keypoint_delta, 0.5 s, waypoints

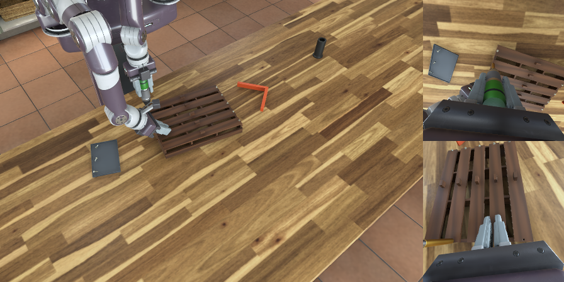R -158 961 839, 57 74 34, 52 0 -86, 10. L -227 842 917, 1 100 -1, 85 0 52, 33. Base. Camera 1022, 1 77 63, 100 -1 0

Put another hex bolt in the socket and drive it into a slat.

R499503501501499501501499501 L501500499468500484525500519 B500499500
